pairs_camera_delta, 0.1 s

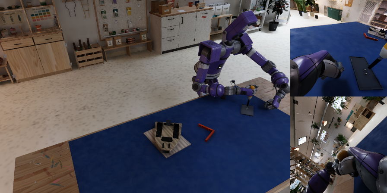R 913 -73 1694, 90 -31 30, 42 45 -79, 0, tips 36 63 103, 20 36 70, 5 34 69, -9 32 64. L 998 93 1732, -56 49 66, 20 -69 69, 0, tips 35 -65 102, 21 -42 64, 5 -40 64, -10 -38 58. Base. Camera 1104, -5 -84 -54

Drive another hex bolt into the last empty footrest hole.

R: position x=+7 y=+0 z=+10 rotation rx=-0.2 ry=-0.2 rz=+0.2 thumb thumb_x=-2 thumb_y=+2 thumb_z=-1 index index_x=+1 index_y=+9 index_z=-13 middle middle_x=+0 middle_y=+10 middle_z=-9 ring ring_x=-1 ring_y=+9 ring_z=-10 | L: position x=+0 y=+0 z=+0 rotation rx=-0.1 ry=+0.0 rz=-0.1 thumb thumb_x=+0 thumb_y=-1 thumb_z=+0 index index_x=+0 index_y=+0 index_z=+1 middle middle_x=+0 middle_y=+0 middle_z=+0 ring ring_x=+0 ring_y=+0 ring_z=+1 | base forward=+0 left=+0 turn_left=+0.0
